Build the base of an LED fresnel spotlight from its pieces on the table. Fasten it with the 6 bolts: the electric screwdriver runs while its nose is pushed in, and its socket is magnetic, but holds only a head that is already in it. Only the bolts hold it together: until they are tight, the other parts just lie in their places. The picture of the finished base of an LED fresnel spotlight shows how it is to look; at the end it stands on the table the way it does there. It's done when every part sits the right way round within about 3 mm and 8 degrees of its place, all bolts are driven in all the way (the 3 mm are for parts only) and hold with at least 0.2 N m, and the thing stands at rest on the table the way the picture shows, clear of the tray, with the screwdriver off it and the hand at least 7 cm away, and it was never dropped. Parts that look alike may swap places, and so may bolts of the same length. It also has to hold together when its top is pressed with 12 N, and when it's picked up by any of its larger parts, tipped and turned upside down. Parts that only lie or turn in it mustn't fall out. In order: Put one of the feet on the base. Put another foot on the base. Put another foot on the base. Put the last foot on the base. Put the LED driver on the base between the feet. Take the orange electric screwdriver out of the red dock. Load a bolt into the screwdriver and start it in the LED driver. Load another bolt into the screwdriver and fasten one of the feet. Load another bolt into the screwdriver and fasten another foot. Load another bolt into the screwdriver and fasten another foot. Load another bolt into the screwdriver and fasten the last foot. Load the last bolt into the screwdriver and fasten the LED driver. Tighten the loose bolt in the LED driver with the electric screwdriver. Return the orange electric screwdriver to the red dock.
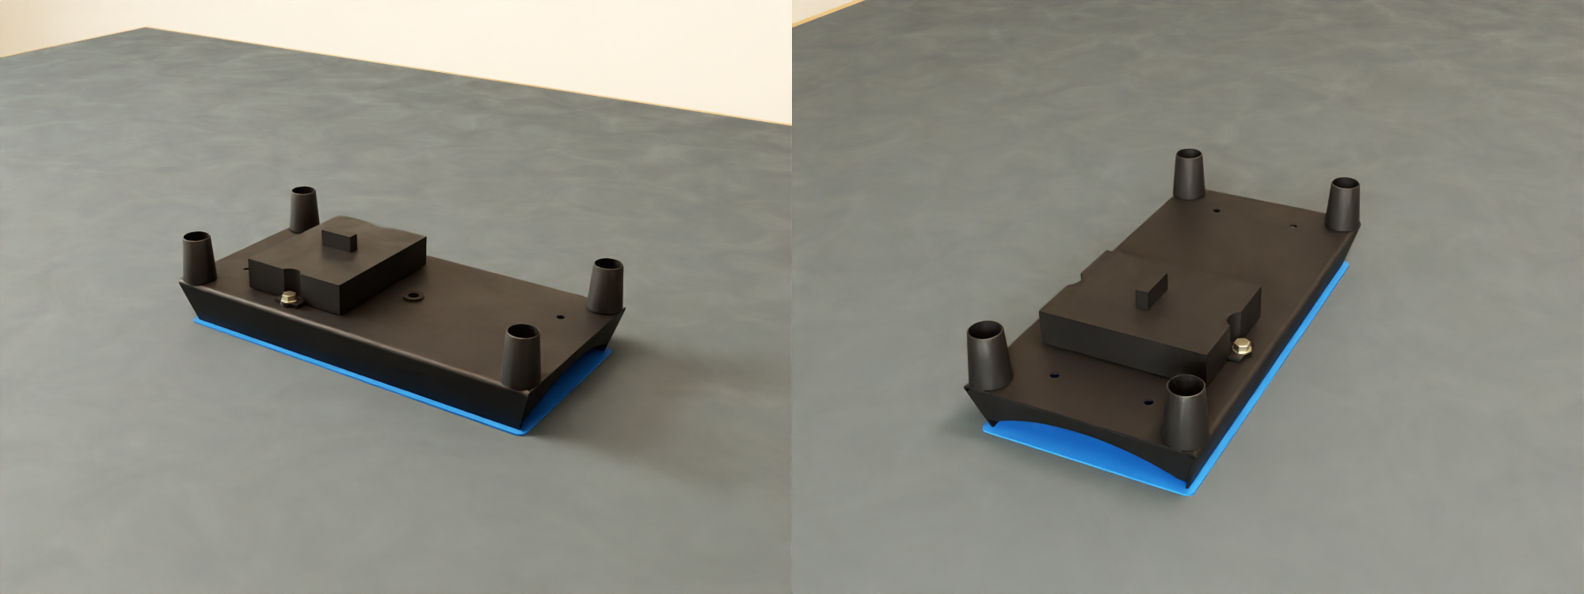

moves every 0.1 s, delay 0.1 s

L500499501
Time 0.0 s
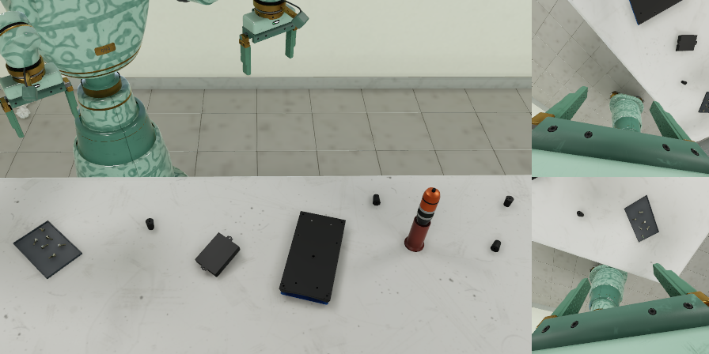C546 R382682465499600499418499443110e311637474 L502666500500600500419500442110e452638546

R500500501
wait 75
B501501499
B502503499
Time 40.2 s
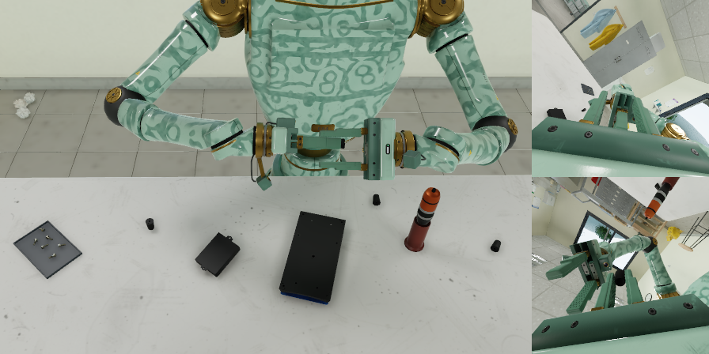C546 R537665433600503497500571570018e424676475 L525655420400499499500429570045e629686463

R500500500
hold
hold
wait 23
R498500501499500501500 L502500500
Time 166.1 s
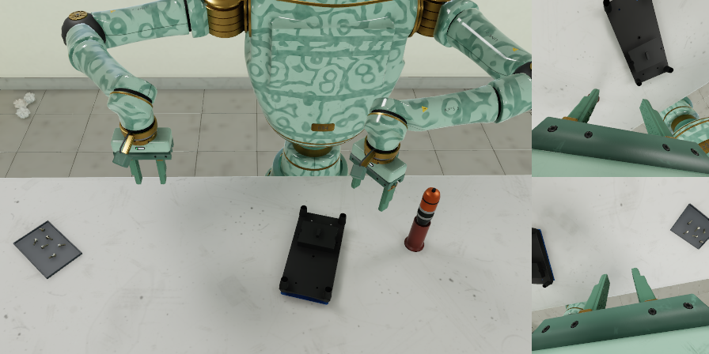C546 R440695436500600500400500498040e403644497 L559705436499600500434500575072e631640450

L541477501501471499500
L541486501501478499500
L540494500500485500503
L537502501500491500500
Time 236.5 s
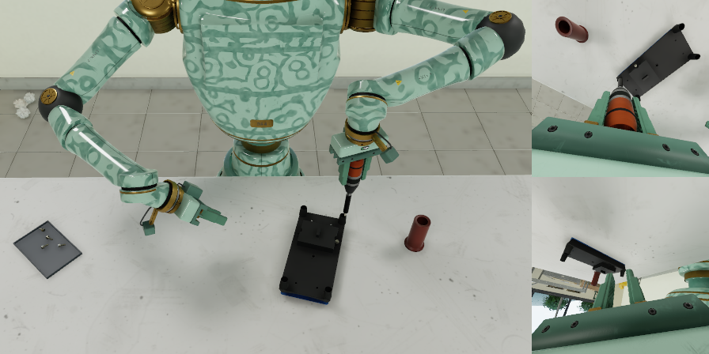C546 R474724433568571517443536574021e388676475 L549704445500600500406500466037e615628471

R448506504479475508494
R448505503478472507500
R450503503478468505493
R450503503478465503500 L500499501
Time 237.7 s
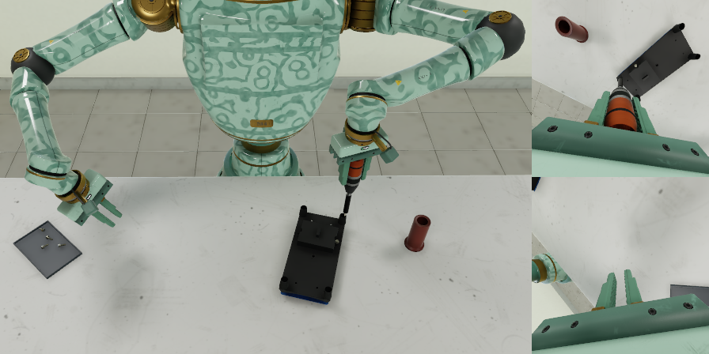C546 R415729436539591514448534421015e369665495 L548704445500600500406500466037e615628471

R463503503484461497500
R464506503484461497500
R464511503485462498500
R471517502488469499500
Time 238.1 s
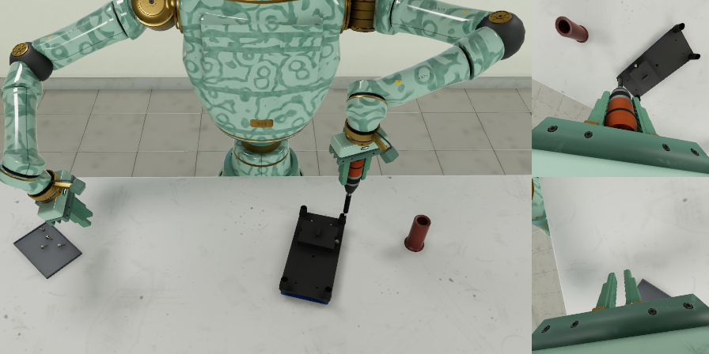C546 R396732437534593513512510401014e368664499 L548704445500600500406500466037e615628471

R479523502492478500500
R488523501495487500500
R496517500498495500500
R499510501
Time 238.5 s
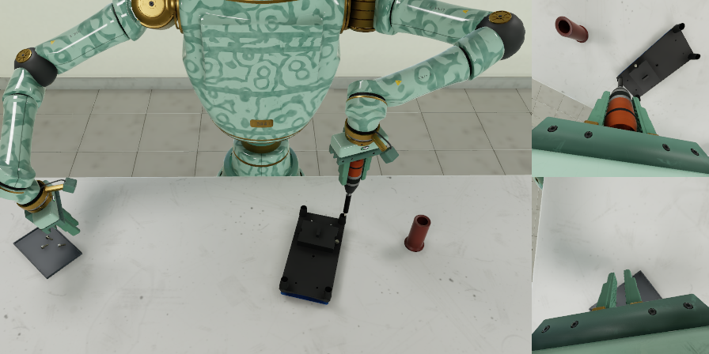C546 R388740438532594513539500408014e369668500 L548704445500600500406500466037e615628471

hold
R501500500
hold
hold
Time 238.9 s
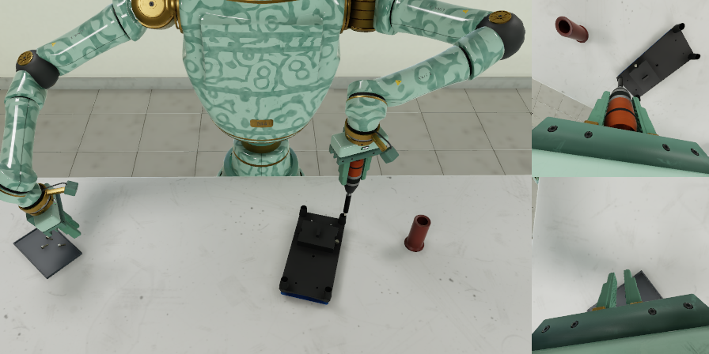C546 R388743438532594513540500408014e369669499 L548704445500600500406500466037e615628471

hold
hold
hold
hold
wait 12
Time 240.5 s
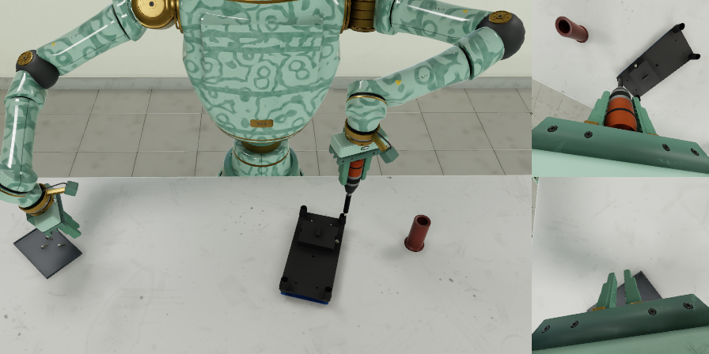C546 R388743438531594513540500408014e369669499 L548704445500600500406500466037e615628471

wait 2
R496502499 L499501502
R491505497500499500503 L498506506
R487508495 L499510506
R484510495500500500497 L500511503
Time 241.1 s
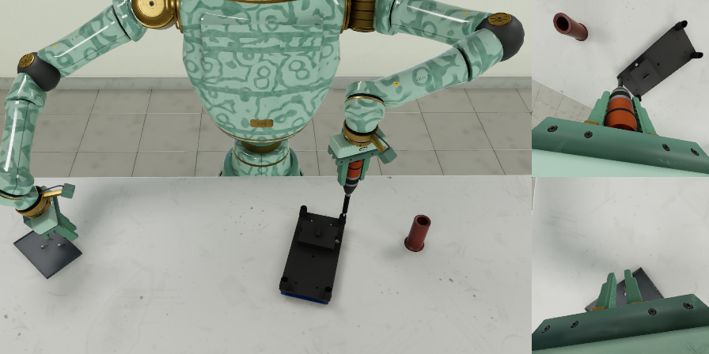C546 R387744437532594514541500409016e370670498 L548706446500600500406500466037e614629470

R487510496 L500509502
R493509497 L500507501
R497509499 L500504501
R499508500
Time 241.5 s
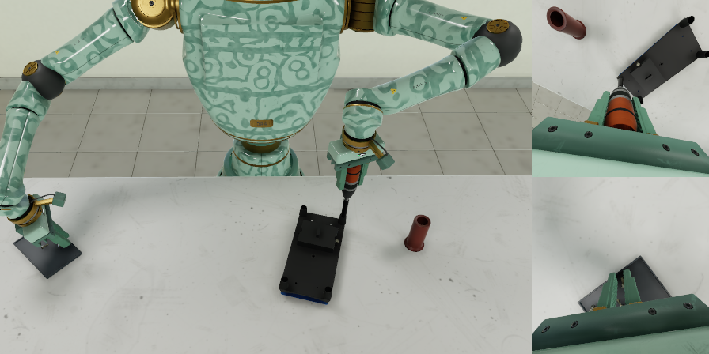C546 R381749435532594514541500409013e373674495 L548711447500600500406500466037e614632470

R500505500
hold
hold
R500501500499500500487
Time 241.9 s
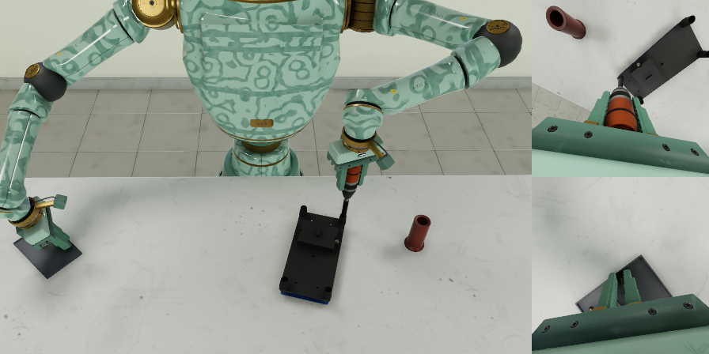C546 R381750435532594514541500409013e374675495 L548711447500600500406500466037e614632470

hold
hold
hold
hold
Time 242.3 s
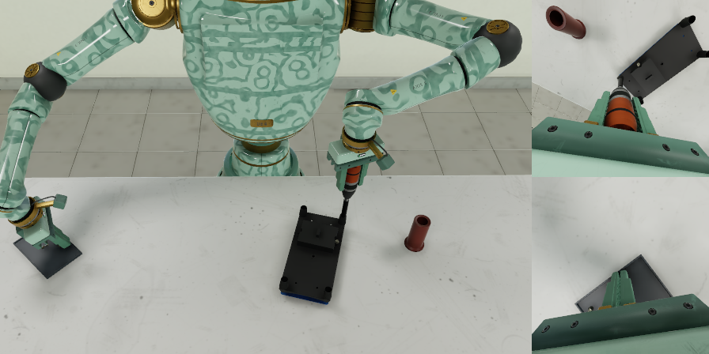C546 R381750435532594513541499409002e374675495 L548711447500600500406500466037e614632470

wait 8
L500500500
L500502500
L499504501
L499505501
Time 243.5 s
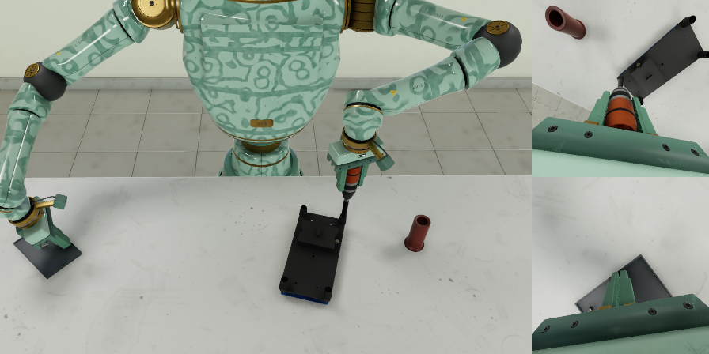C546 R381750435532594513541499409003e373675495 L548712447500600500406500466037e614633469

L500504500
L501504500
L500505500
L500505500
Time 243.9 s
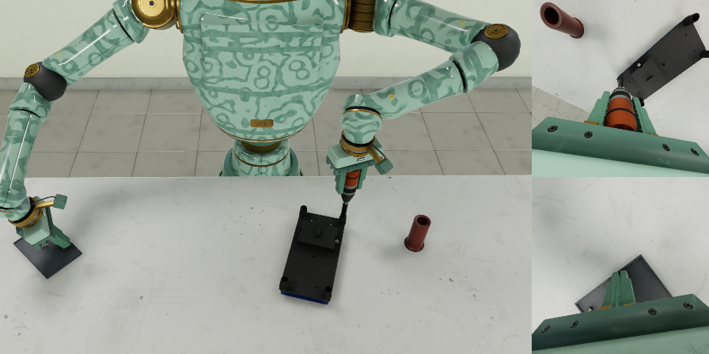C546 R381750435532594513541499409003e373675495 L548714447500600500406500466037e614634469

L500506500
L501504500
hold
L501504500
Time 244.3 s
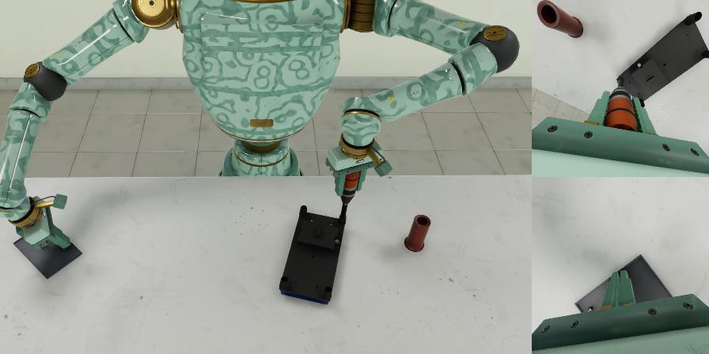C546 R381750435532594513541499409003e374675495 L548715447500600500406500466037e614635469

hold
hold
L501504501
hold
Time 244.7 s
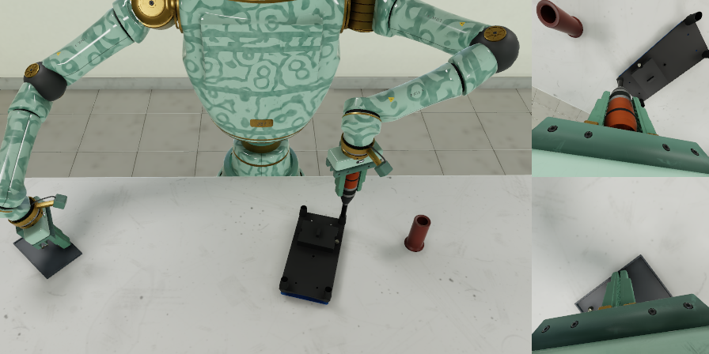C546 R381750435532594513541499409003e374675495 L548716447500600500406500465037e614635469

L500504500
L500504500
hold
L501505500
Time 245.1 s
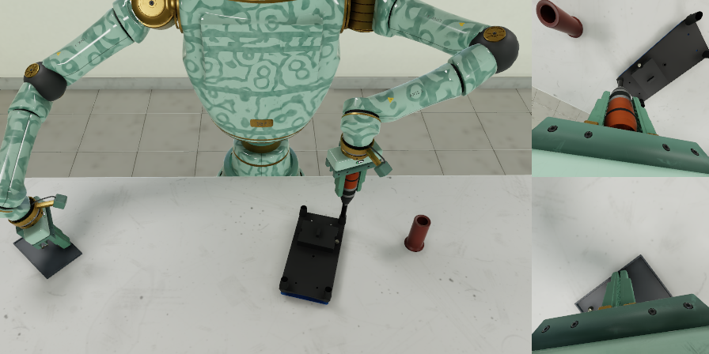C546 R381750435532594513541499409003e374675495 L548716447500600500406500466037e613635468

hold
hold
hold
hold
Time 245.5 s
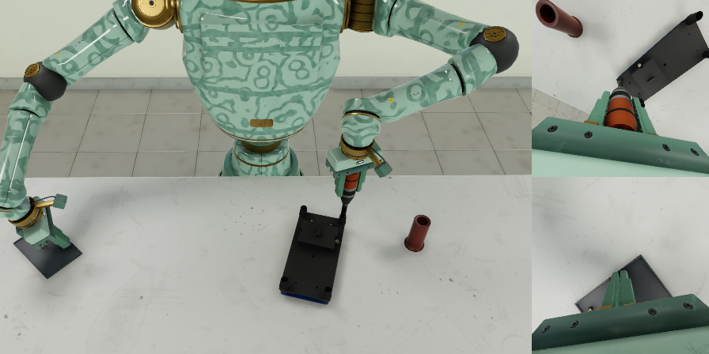C546 R381750435532594513541499409003e374675495 L548716447500600500406500466037e614635468

hold
hold
L501504501
hold
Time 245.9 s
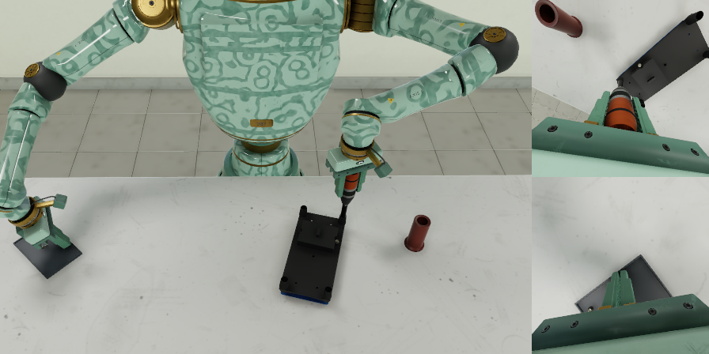C546 R381750435532594513541499409003e374675495 L548716447500600500406500466037e614636468

L501505500
hold
hold
hold
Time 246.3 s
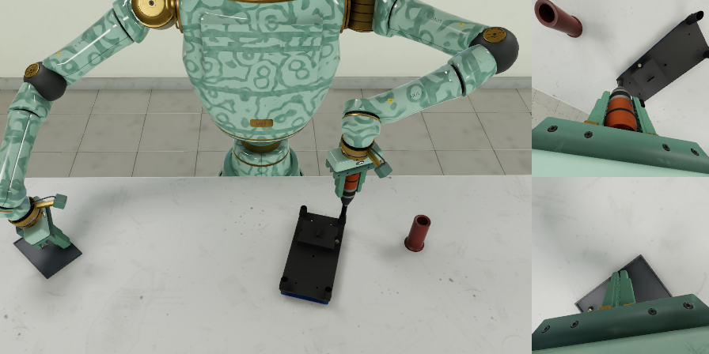C546 R381750435532594513541499409003e374675495 L548717447500600500406500466037e614636469

hold
hold
L500505501
hold
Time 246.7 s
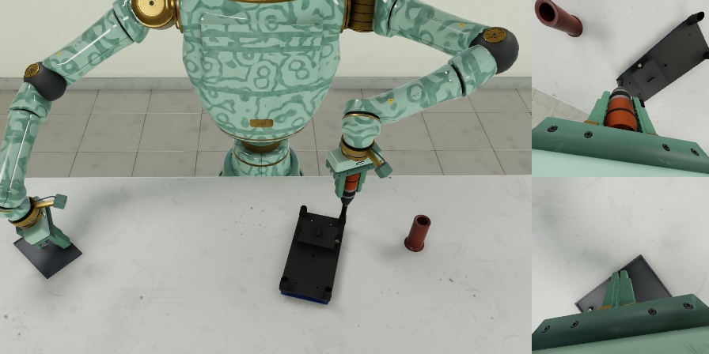C546 R381750435532594513541499409003e374675495 L548717447500600500406500465037e614636469

hold
L501505500
hold
hold
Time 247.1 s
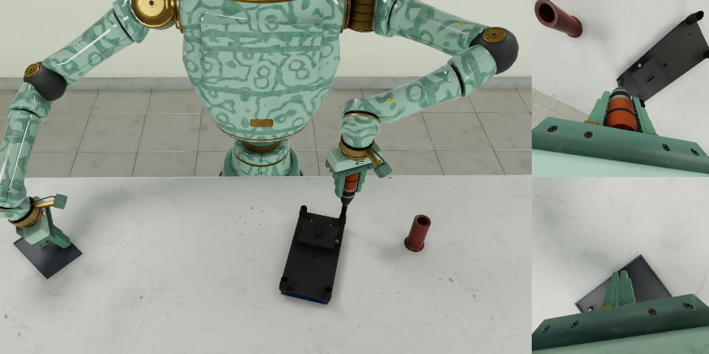C546 R381750435532594513541499409003e374675495 L548717447500600500406500466037e613636468

hold
hold
hold
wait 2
Le502511501
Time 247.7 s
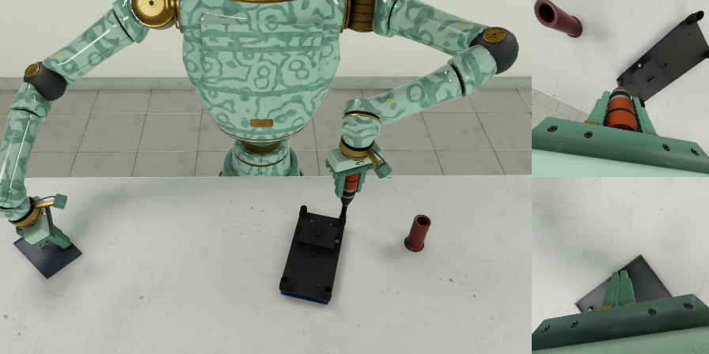C546 R381750435532594513541499409003e374675495 L548717447500600500406500466037e614636468

hold
hold
hold
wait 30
R500496501 L501502501
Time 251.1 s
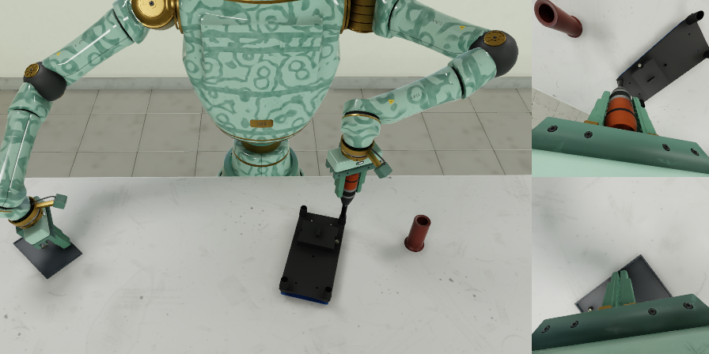C546 R381750435532594513541499409003e373675495 L548717447500600500406500466037e614638469

R501487500e495490501 L501497501
R506475500502505501500 L501492501
R514465500505514501500 L501489501
R523465500509525502500 L500480500
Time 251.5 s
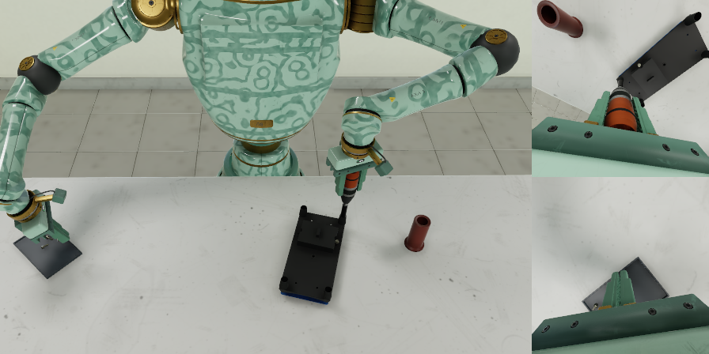C546 R383743435531594513535501406003e371671496 L548715447500600500406500466037e615637469

R533476500513534502500 L500472500
R539485500515540502500 L497465496
R541489499516542503500 L491460489
R541491498516542503500 L485456483
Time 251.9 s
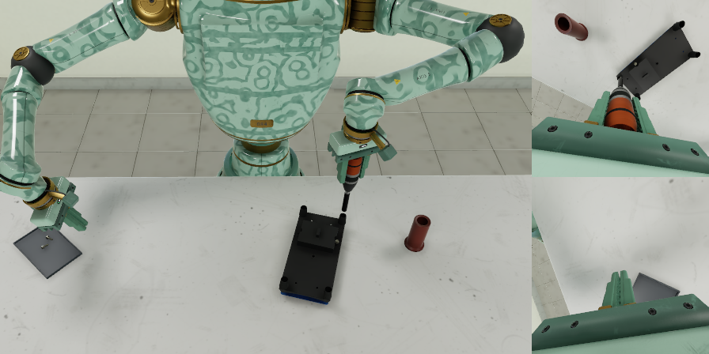C546 R398733435534593513482520404003e369665497 L547702446500600500406500466037e615630471

R542492498517542503500 L483455481
R542491498517542503500 L484457481
R543490498517542503500 L485457479
R545490498518542503500 L485460480
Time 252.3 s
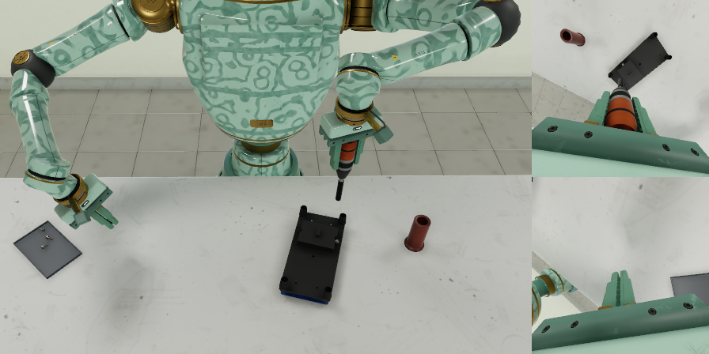C546 R416729434537592513428538442003e370665493 L540683437500600500406500466037e608619468

R544489499519541502500 L486467483
R547488499520541502500 L489475487
R550488499519539501500 L493487492
R552488498519536499500 L496495496
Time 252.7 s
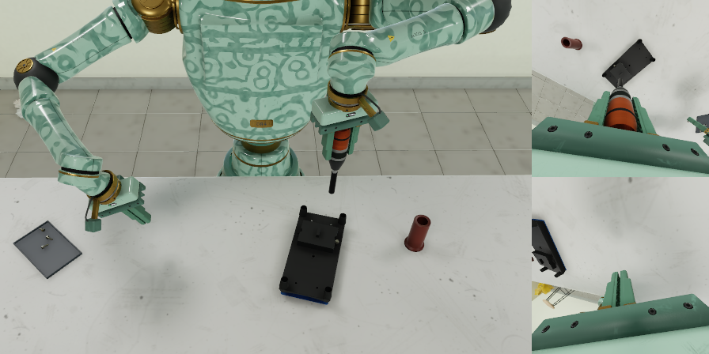C546 R437724433542589515409542507003e374666486 L535670430500600500406500466037e600610465

R552487497519534498500
R552487497518531497500
R553487498517527496500
R554487499516524495500
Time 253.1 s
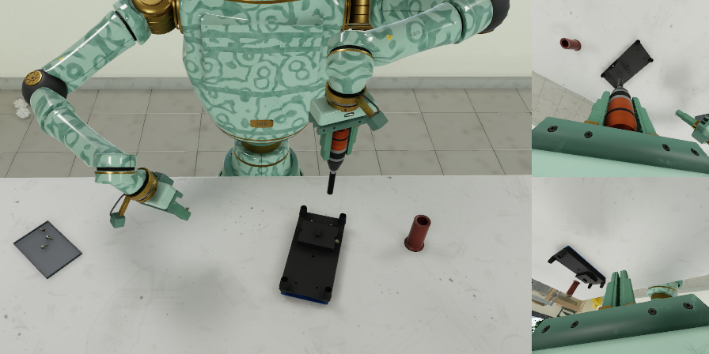C546 R460719431552584516427534560003e381667477 L534669429500600500406500466037e599610465

R553487499515522494500
R553487499514519492500
R552486497512515491500
R553486497512512490500
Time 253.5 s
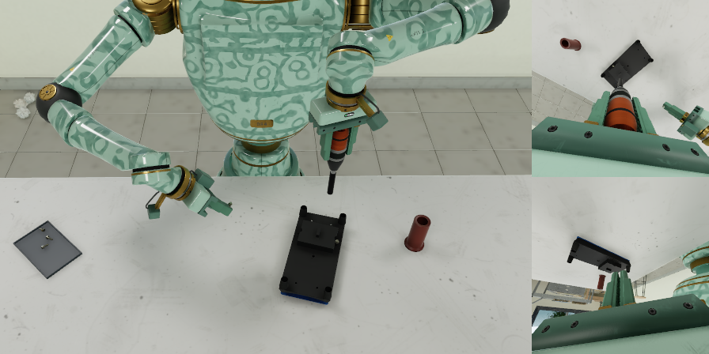C546 R484714431564575516452523585003e390670468 L534669429500600500406500466037e599610465

R552487498512511489500
R551488498511511489500
R552486497511510490500
R551488498511509491500
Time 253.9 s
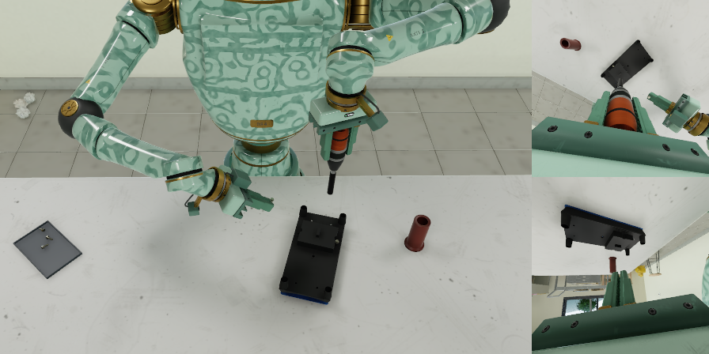C546 R504709430576563517468513594003e403674462 L534669429500600500406500466037e599610465

R549493499509508491500
R544499502507506493500
R536505504504503496500
R528509504
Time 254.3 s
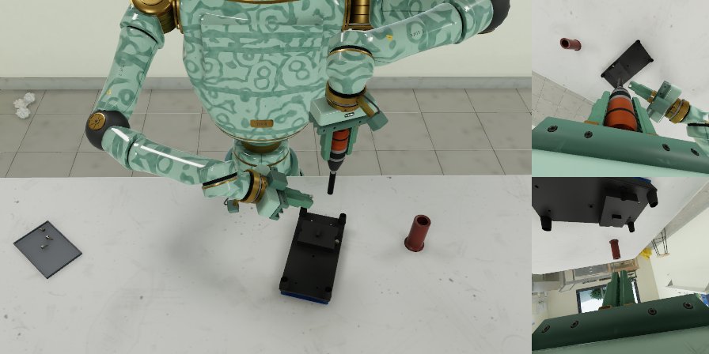C546 R528706430585550518479501598003e417679458 L534669429500600500406500466037e599610465

R518509502500501499500
R510506502
hold
hold
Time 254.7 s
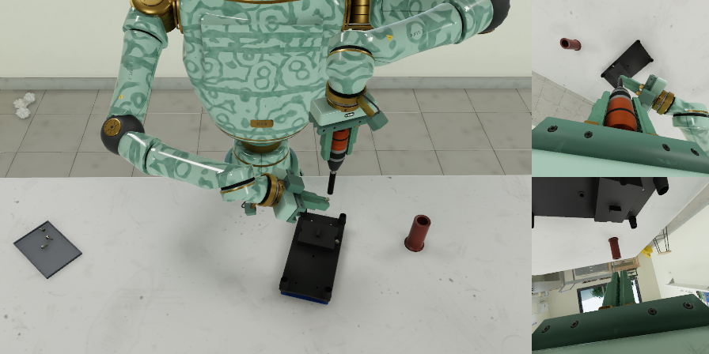C546 R535709431586549517480501598003e424682457 L534669429500600500406500466037e599610465

R500500500
hold
hold
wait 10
L500503502
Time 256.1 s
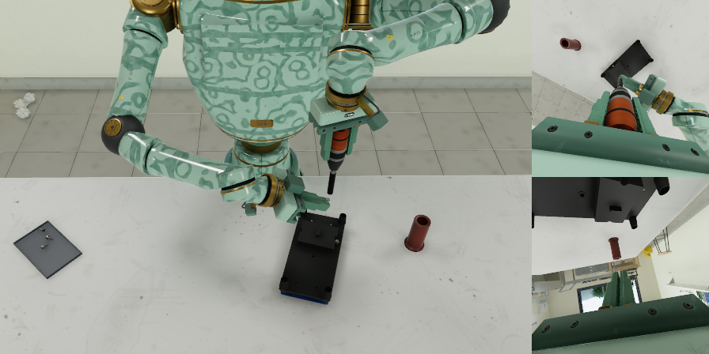C546 R535709431586549517480501598003e425682457 L534669429500600500406500466037e599610465

L500508503
L500510504
L500509504
L500507503
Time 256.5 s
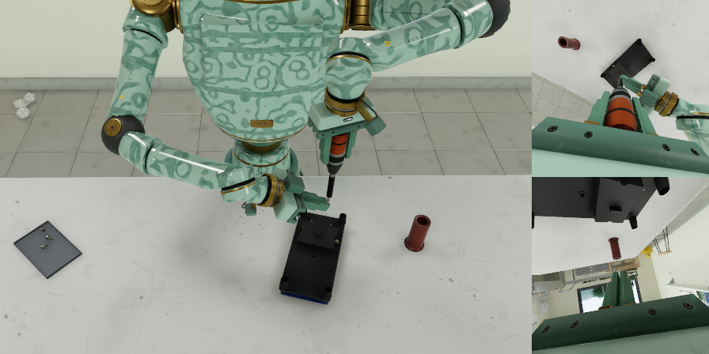C546 R535709431586549517480501598003e425682457 L534673430500600500406500466037e599612464

R500499501 L500505502
L500503501
L500502501
L500501501
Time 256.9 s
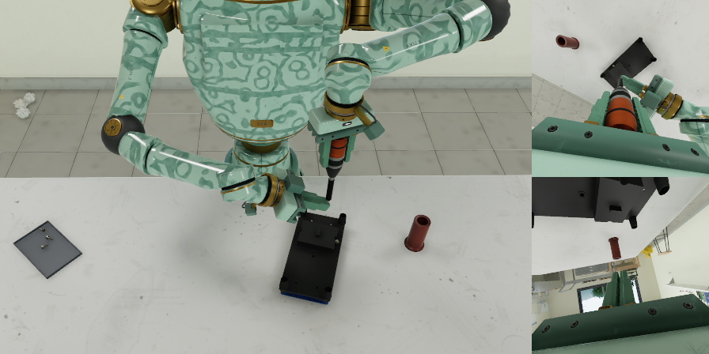C546 R535709431586549517480501598003e425682457 L534676431500600500406500466037e600613464

hold
R500498501
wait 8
L500500500500502500500
L501500500500506500500
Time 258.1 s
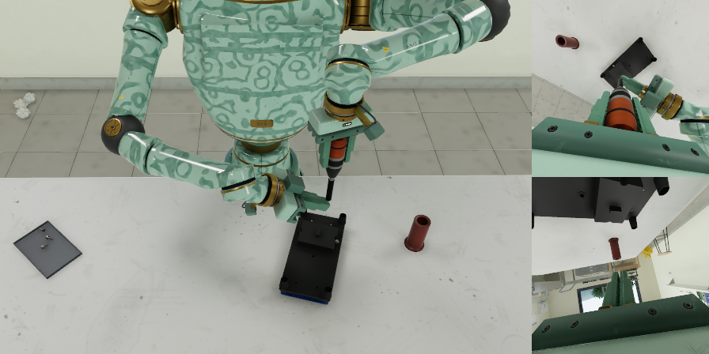C546 R535709431586549517480501598003e425682457 L534676431500600500406500466037e600613464

L501500500500513500500
L501500501500522500500
L500500502500530499500
L499500503500533499500
